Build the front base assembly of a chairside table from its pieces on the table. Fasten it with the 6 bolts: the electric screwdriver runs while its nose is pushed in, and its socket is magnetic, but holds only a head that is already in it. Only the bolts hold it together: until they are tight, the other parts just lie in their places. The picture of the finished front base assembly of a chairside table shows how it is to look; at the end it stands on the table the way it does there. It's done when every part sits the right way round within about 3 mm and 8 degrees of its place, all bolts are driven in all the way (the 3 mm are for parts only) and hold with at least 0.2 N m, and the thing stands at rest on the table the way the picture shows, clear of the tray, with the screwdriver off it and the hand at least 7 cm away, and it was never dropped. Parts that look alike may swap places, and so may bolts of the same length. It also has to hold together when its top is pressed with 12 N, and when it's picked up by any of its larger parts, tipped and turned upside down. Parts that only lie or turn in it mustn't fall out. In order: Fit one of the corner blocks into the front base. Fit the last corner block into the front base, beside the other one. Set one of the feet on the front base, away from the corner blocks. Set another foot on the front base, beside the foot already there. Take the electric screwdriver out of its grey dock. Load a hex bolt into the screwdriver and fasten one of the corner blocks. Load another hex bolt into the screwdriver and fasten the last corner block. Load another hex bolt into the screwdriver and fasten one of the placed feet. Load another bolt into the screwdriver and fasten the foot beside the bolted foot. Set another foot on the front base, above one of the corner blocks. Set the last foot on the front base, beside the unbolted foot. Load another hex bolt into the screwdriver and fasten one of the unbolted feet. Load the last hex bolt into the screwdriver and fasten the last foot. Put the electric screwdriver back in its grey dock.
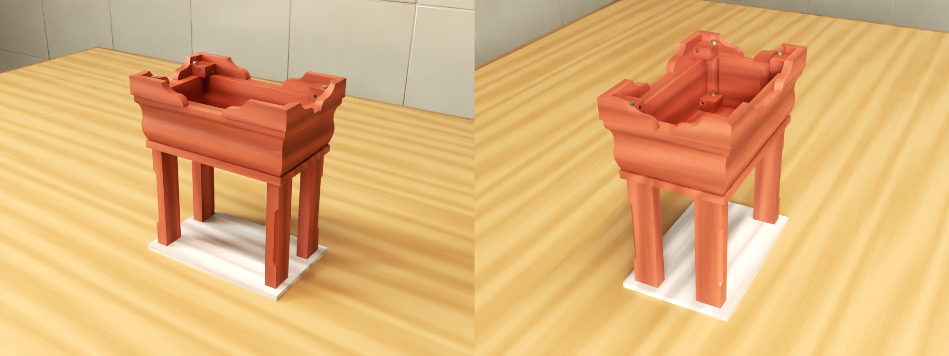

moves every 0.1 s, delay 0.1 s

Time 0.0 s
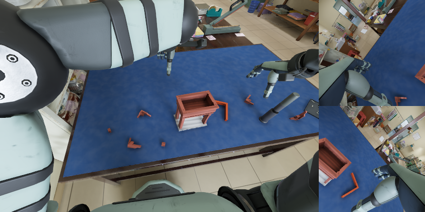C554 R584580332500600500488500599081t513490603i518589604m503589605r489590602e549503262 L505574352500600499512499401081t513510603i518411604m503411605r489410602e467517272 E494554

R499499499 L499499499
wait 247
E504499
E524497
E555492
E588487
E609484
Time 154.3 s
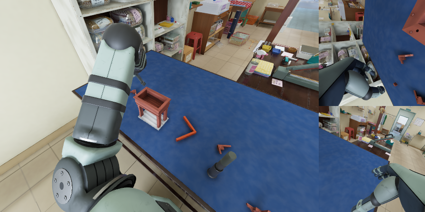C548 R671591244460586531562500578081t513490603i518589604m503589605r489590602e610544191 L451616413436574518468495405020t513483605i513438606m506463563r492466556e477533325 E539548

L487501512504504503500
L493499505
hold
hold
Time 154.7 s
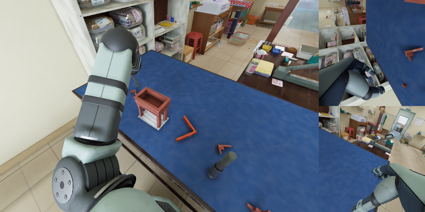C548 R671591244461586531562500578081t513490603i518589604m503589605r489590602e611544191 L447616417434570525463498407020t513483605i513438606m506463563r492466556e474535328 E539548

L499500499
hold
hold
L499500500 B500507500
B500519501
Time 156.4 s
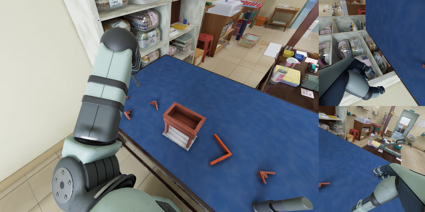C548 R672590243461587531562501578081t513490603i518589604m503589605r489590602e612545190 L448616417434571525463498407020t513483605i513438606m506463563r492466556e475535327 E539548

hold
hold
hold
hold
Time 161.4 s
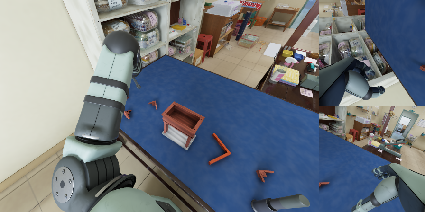C548 R671591244461586531562500578081t513490603i518589604m503589605r489590602e610544191 L447621417434571525463498407020t513483605i513438606m506463563r492466556e474538330 E539548

L503540499
L502546499
L500549499501500499500
L497546499
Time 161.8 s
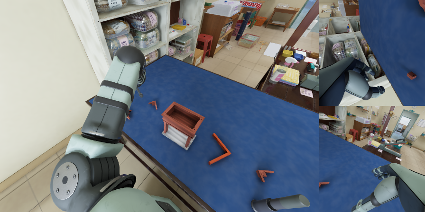C548 R671591244460586531562500578081t513490603i518589604m503589605r489590602e610544191 L449638417434571525463498407020t513483605i513438606m506463563r492466556e477550335 E539548

L494541500
L493531501500501500500
L494520502
L497509501
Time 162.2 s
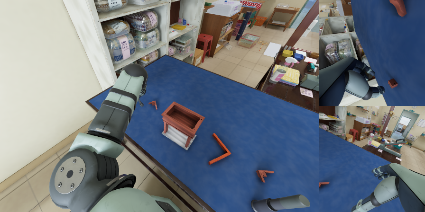C548 R671591244461586531562500578081t513490603i518589604m503589605r489590602e610544191 L447656417434571526463499407020t513483605i513438606m506463563r492466556e476565339 E539548

hold
hold
hold
hold
hold
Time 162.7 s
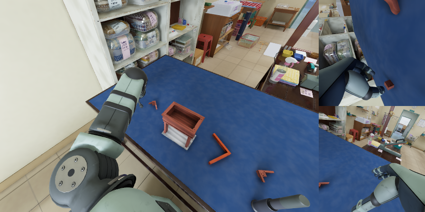C548 R671591244461586531562500578081t513490603i518589604m503589605r489590602e610544191 L447658418434571526462499407020t513483605i513438606m506463563r492466556e476568339 E539548

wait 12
L498500500
L495504501
L492507502501499500500
L491509503
L490510504
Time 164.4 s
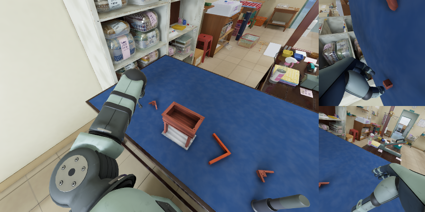C548 R671591244460586531562500578081t513490603i518589604m503589605r489590602e610544191 L445660418434570526463500407020t513483605i513438606m506463563r492466556e475570340 E539548

L489510504500499500500
L490510503
L492508502
L493506502
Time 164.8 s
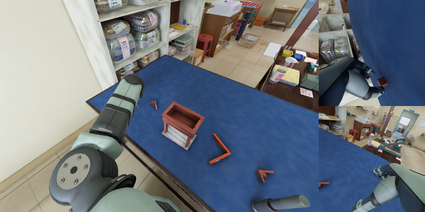C548 R671591244461586531562500578081t513490603i518589604m503589605r489590602e610544191 L441665420434570525464499407020t513483605i513438606m506463563r492466556e473576340 E539548

L493505502
L494505501
L496504501
L497503501t500497500i500502500
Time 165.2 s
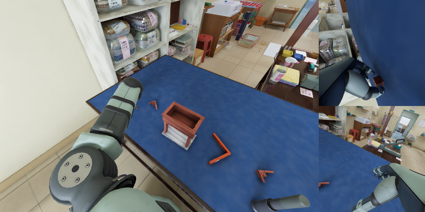C548 R671591244461586531562500578081t513490603i518589604m503589605r489590602e610544191 L438667421434570525464500407020t513483605i513438606m506463563r492466556e471580341 E539548

Lt500493500i500506500
hold
L499499499t500494500i500506500
Lt500497499i500504499m500500499
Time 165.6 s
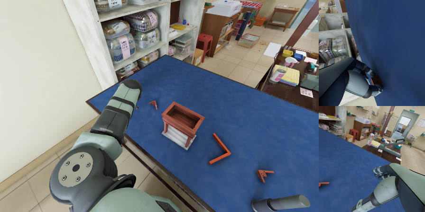C548 R671591244461586531562500578081t513490603i518589604m503589605r489590602e610544191 L437668421434570525464500407013t513478605i513442606m506463563r492466556e470581340 E539548

Lt501491497i501510497m500500498r500500498
Lt501485495i502515495m500500497
Lt502482494i503517494r500500497
Li503518494m500500497
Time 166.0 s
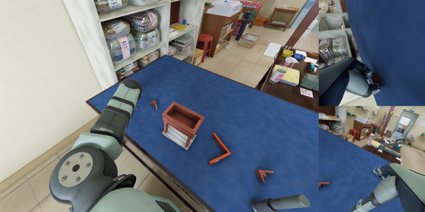C548 R671591244461586531562500578081t513490603i518589604m503589605r489590602e610544191 L437668421434570525464500407006t513474604i513447605m506463561r492466554e470581341 E539548

Lt502482494r500500498
Lt502483494i503517494m500500497r500500498
Lt501485495i502514495r500500498
Lt501489497i502510497m500500497r500500498
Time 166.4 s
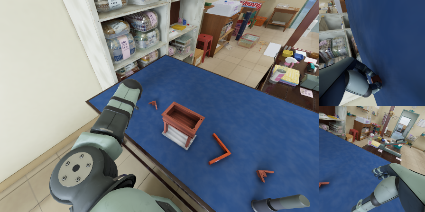C548 R671591244461586531562500578081t513490603i518589604m503589605r489590602e610544191 L437668421434570525464500407006t513474604i513448605m506463558r492466552e470581341 E539548

Lt501492498i501508498r500500498
Lt500494498i501506498m500500498r500499498
Lt500495499i500504499m500499498e504503499
Lt500497499i500503499m499500500
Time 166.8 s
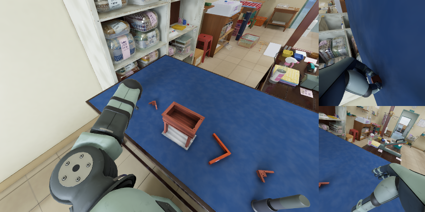C548 R671591244461586531562500578081t513490603i518589604m503589605r489590602e610544191 L437668421434570525464500407007t513474604i513447605m506463555r492466549e470581341 E539548

Lt500496499m500500501r500500501
hold
Lt501494498i501506498m500500501
L499496499t501492498i501508498m499500500r500499499
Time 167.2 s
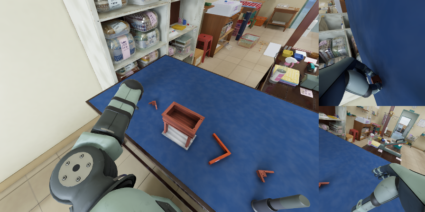C548 R671591244460586531562500578081t513490603i518589604m503589605r489590602e610544191 L437668421434570525464500407007t513475604i513447605m506463555r492465549e471581340 E539548

L499491500t501491498i502509498m500500499
L499488500501499497500t501487497i502513496r500499498
L499489499501496492500t501489497i502512496m500499498
L498491500502494487500t501491497i501509497
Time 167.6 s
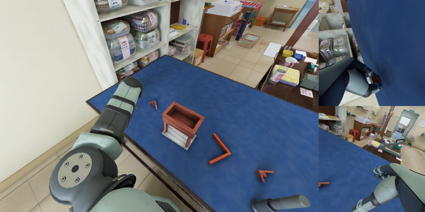C548 R671591244460586531562500578081t513490603i518589604m503589605r489590602e610544191 L437665422435571526464501407006t513474604i514447605m506463554r491464548e471578341 E539548

L497494500502492483500t500494498i500506498
L496495500502490480500t500496499i500504499
L496496500503489478500m500501501r500500501
L497497499503489477500i501505499m500501502
